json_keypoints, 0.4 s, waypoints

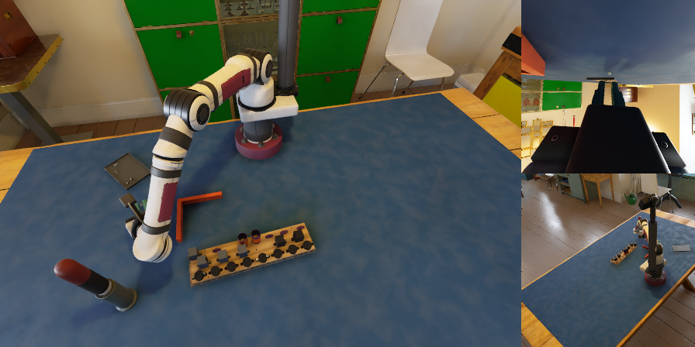R 222 -381 35, -79 -39 -47, 41 -91 6, 12. Camera 654 -95 614, -63 9 -77, 18 98 -3
{"arm": {"points": [316.5, -334.8, 91.8, 215.1, -366.9, 34.0, 228.2, -395.8, 35.8]}}

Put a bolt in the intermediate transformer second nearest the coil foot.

{"arm": {"points": [318.5, -326.9, 75.7, 216.1, -366.9, 25.0, 231.8, -394.6, 25.2]}}
